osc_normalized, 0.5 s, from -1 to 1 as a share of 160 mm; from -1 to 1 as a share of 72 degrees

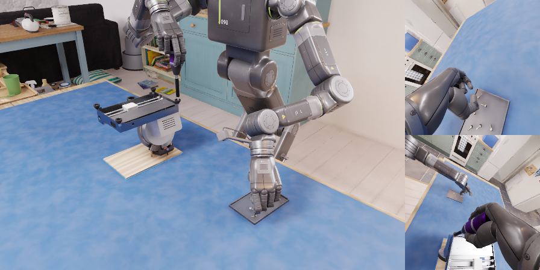R 425 79 335, -6 1 -100, 34 94 -1, 28, tips 16 27 124, 23 70 125, 5 70 125, -10 43 56, -22 42 51. L 495 464 36, 2 3 -100, -70 -71 -4, 4, tips 17 -33 106, 18 -61 108, 6 -43 74, -10 -40 66, -21 -39 60. Base. Camera 1058 834 621, -62 -62 -49, -71 70 0

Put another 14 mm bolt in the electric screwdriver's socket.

[-0.005, -0.003, 0.000, 0.000, 0.000, 0.000, 0.72, 0.000, 0.000, 0.000, 0.000, 0.000, 0.000, 0.000, 0.000, 0.000, 0.000, 0.000, 0.000, 0.000, 0.000, 0.000, 0.000, 0.000, 0.000, 0.000, 0.000, 0.000, 0.92, 0.000, 0.000, 0.000, 0.000, 0.000, 0.000, 0.000, 0.000, 0.000, 0.000, 0.000, 0.000, 0.000, 0.000, 0.000, 0.000, 0.000, 0.000]
